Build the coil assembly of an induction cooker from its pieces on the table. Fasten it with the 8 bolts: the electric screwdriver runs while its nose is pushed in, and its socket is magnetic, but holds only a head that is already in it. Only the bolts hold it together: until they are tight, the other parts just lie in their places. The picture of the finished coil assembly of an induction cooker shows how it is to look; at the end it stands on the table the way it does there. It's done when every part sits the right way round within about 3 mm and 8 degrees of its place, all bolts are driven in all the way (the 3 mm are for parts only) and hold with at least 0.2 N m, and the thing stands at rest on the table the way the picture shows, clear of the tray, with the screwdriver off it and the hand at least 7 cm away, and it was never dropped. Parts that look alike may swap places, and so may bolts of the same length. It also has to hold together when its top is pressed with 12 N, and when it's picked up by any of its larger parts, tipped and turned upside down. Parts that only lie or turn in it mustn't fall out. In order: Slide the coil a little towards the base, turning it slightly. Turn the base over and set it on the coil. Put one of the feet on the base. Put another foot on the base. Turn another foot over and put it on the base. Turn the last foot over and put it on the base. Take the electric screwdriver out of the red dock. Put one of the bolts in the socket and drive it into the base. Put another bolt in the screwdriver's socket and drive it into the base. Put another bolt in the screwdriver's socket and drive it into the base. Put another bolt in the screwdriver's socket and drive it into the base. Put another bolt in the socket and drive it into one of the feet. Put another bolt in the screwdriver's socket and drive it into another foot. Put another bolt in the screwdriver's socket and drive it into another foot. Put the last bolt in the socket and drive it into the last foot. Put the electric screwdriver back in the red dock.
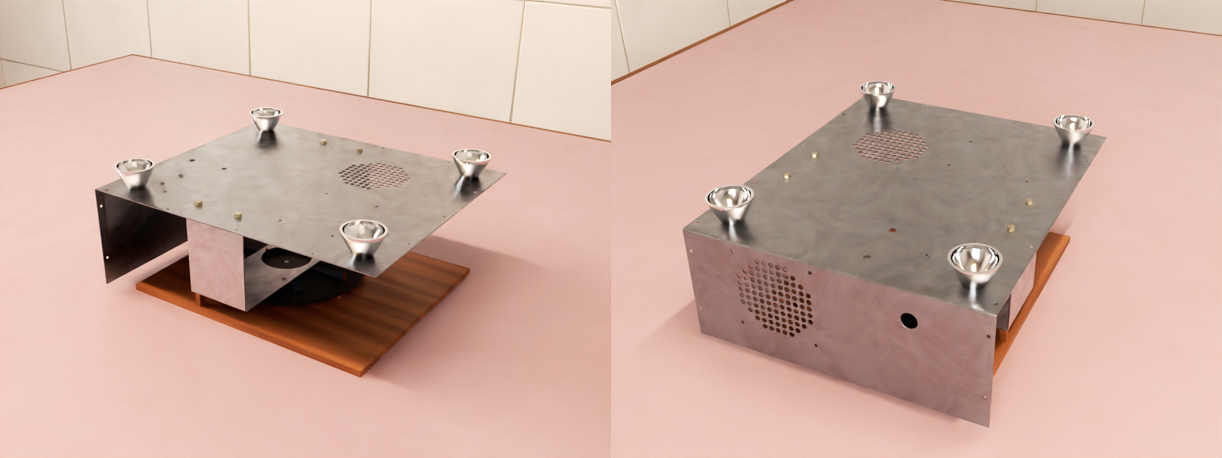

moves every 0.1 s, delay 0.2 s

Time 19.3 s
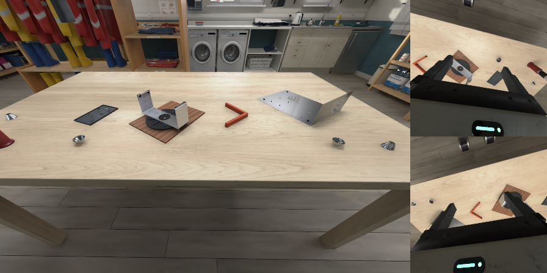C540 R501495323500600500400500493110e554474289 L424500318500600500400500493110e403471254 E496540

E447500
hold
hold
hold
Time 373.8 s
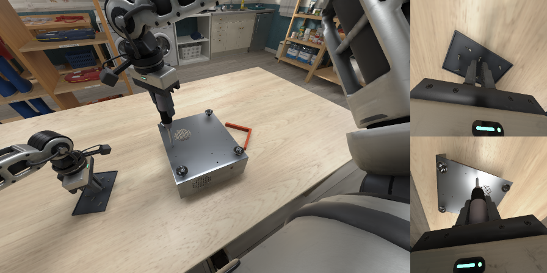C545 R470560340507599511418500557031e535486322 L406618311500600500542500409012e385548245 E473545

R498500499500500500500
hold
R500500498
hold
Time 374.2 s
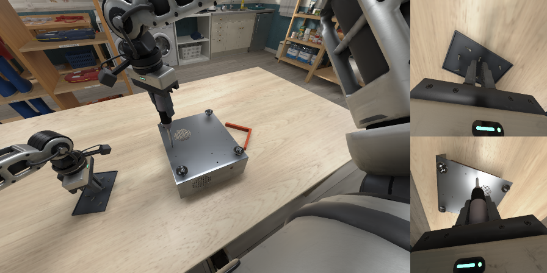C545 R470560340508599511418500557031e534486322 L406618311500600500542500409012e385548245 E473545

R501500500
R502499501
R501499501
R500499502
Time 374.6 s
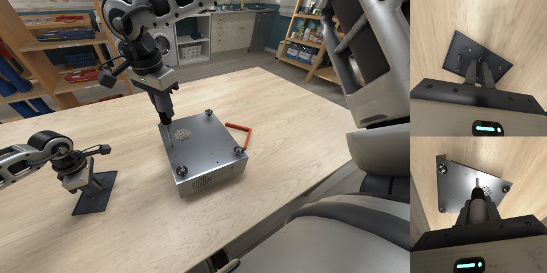C545 R470560339507599511418500557031e534486322 L407618311500600500542500409012e385548244 E473545

R499499501
R498499500
R499499499
R500499499
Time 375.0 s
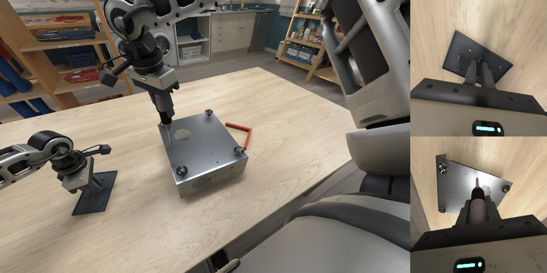C545 R470560340507599510418500557031e534487322 L407618311500600500542500409012e385548245 E473545

R501499499
hold
R502500500
hold
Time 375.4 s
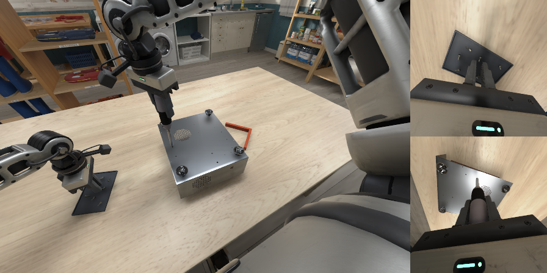C545 R470560339507599511418500557031e534486322 L406618311500600500542500409012e385548245 E473545

R500500501
R499500501
hold
hold
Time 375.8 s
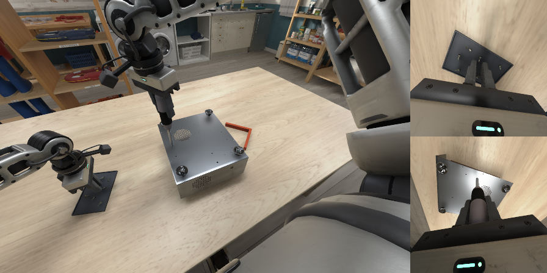C545 R470560340507599511418500557031e535487322 L406618311500600500542500409012e385548245 E473545

hold
hold
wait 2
R500500499
R500501499
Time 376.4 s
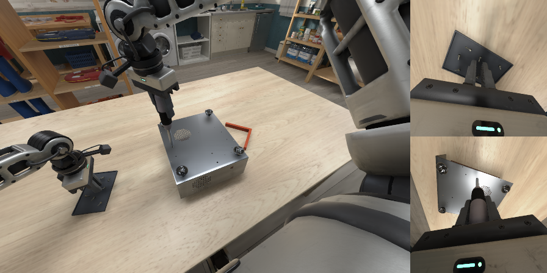C545 R470561340507599511418500557031e534487322 L407618311500600500542500409012e385548245 E473545

R500501499
R500501499
hold
R500500498
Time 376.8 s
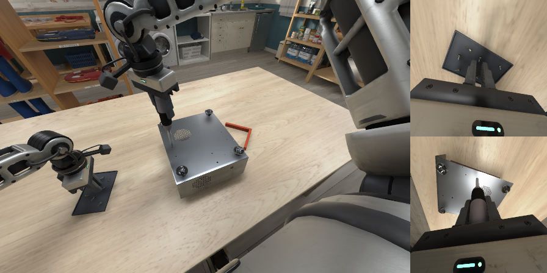C545 R470561339507599511418500557031e534487322 L407618311500600500542500409012e385548245 E473545

R501500499
hold
R501500501
R500500502
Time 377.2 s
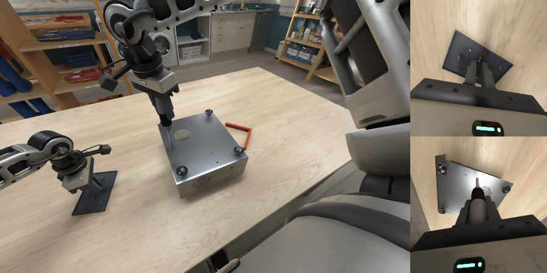C545 R470562339507599512418499557031e534487322 L406618311500600500542500409012e385548245 E473545

R499500502
R498500501
R498500499
R498500498
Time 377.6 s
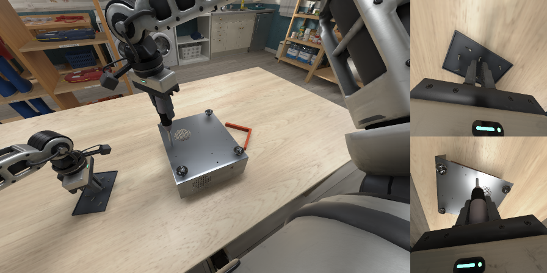C545 R470562340507599510418500557031e534487323 L406618311500600500542500409012e385548245 E473545

R500500498
R502500498
R503500499
R503500501
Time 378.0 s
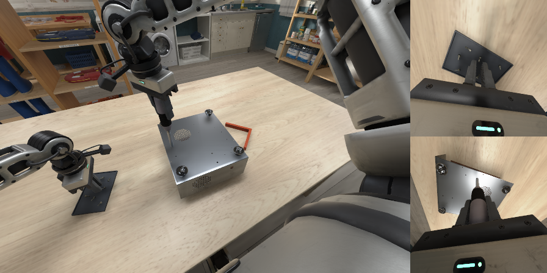C545 R469562339508599511418500557031e533487322 L406618311500600500542500409012e385548245 E473545

R501500503
R500500503
hold
R499500500
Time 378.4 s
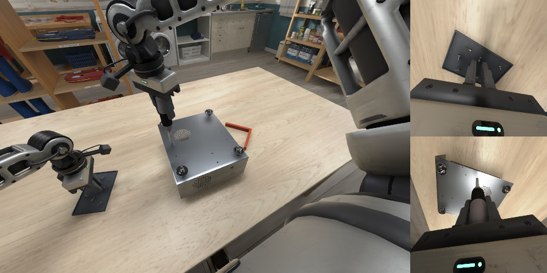C545 R470562340507599511418499557031e535487323 L407618311500600500542500409012e385548245 E473545

R499500499
hold
hold
hold
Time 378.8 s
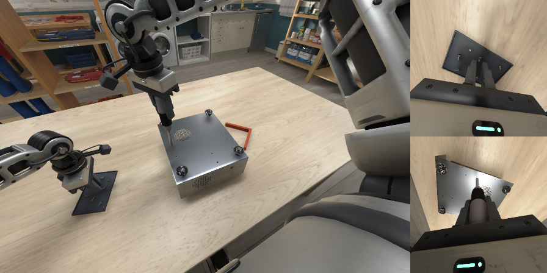C545 R470562340507599511418500557031e534487323 L406618311500600500542500409012e385548245 E473545

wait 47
R500501500 L500501500
R500503500 L500502500
R500505500 L500504500500501500500
R500506500 L500506500
L500507500500501500500
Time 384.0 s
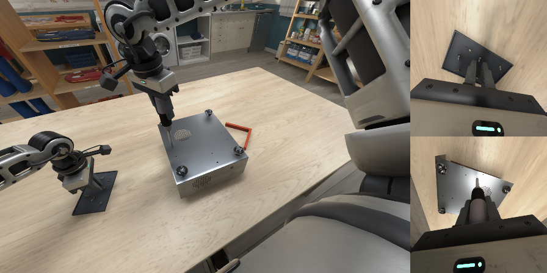C545 R470562340507599511418500557031e534487323 L406619311500600500542500409012e385548245 E473545

L500507499
L500506499500501500500
L500504499
R500504500
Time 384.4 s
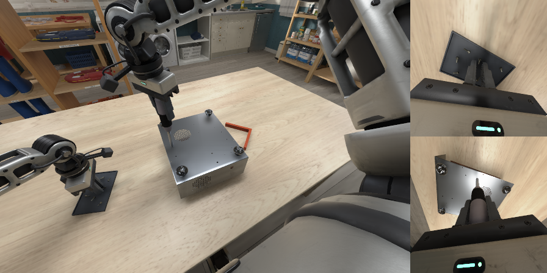C545 R470562339508599511418500557031e534488323 L407622311500600500541500409012e385549245 E473545

hold
L500503499500500500488
R500504500
L499503500
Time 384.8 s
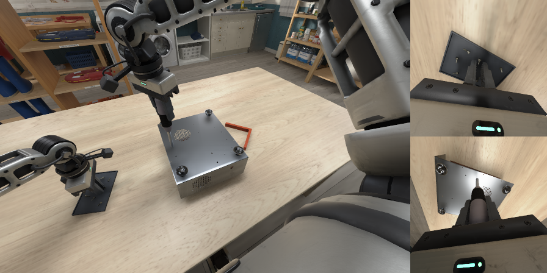C545 R470562339507599511418500557031e534487323 L406622311500600500540500409012e385549245 E473545

hold
hold
hold
R500504500
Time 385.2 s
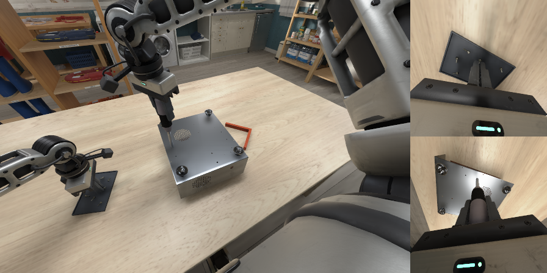C545 R470562339507599511418500557031e534488323 L406622311500600500540500409002e385549245 E473545

hold
L499502500
R500504501 L499499500
L499495500
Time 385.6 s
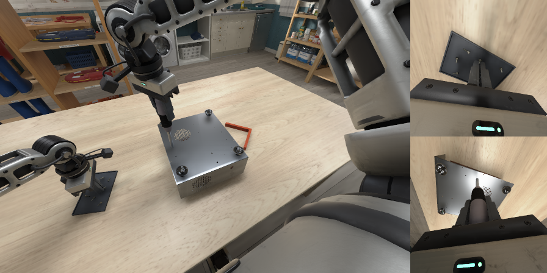C545 R470563339507599512418499557031e534488323 L406622311500600500540500409002e385549245 E473545

L500490500
R501504500 L500488500
L500491500
R500504500 L500494501
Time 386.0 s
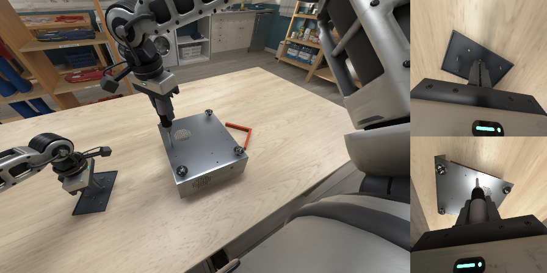C545 R470563339507599511418500557031e534488323 L406619311500600500540500408002e384548244 E473545

hold
hold
hold
R500504501
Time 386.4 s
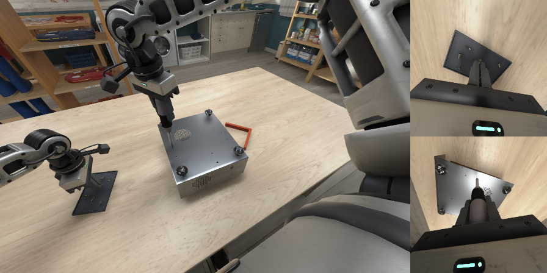C545 R470563339507599511418500557031e534488323 L406617311500600500540500409002e384547244 E473545

hold
R500504500
R500504500
hold
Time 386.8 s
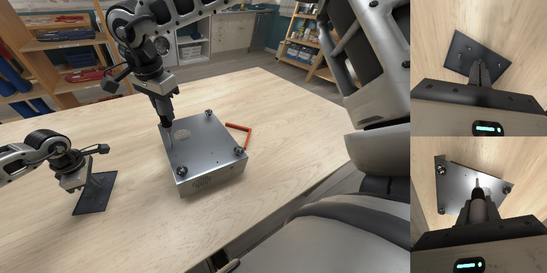C545 R470563340508599511418500557031e534488323 L406617311500600500540500409002e384547244 E473545

hold
R500504501
hold
R501504500
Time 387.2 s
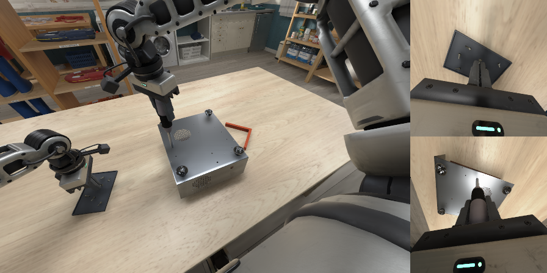C545 R470563339508599511418500557031e534488323 L406617311500600500540500409002e384547244 E473545

hold
hold
hold
hold
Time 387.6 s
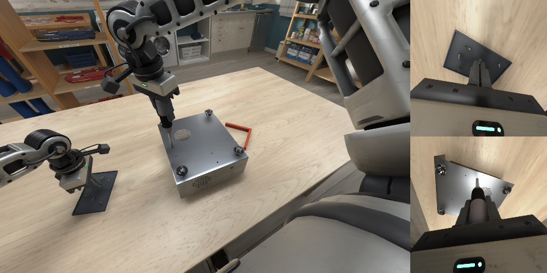C545 R470563339507599511418500557031e534488323 L406617311500600500540500409002e384547244 E473545

hold
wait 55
R500503501 L500500500
R500499501
R500493500e499495497 L500498500
